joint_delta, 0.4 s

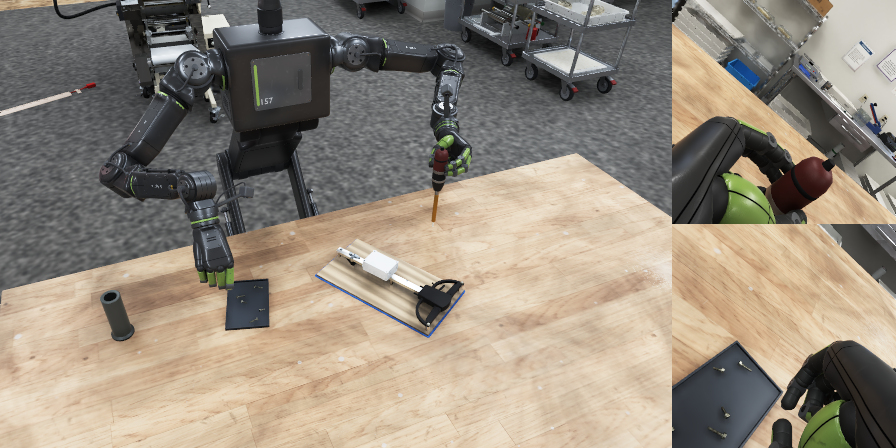R joints 37 47 -33 104 39 -78 34, 534 -281 74, 0 0 -100, 100 0 0, 2, tips 17 35 106, 18 59 108, 7 43 74, -10 40 66, -21 39 59. L joints 11 80 -25 121 -14 -12 173, 504 258 238, 48 -86 -16, -87 -49 0, 26, tips 14 -28 124, 24 -68 125, 7 -69 125, -10 -43 56, -22 -42 51. Torso joints 358. Base. Camera 1403 -379 907, -73 30 -62, 38 93 1

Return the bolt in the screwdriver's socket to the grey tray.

R500500500500500500500501t500500500i500500500m500500500r500500500l500500500 L501502499501502499500485t504474491i499511497m498514494r499500500l501501501 B500500500
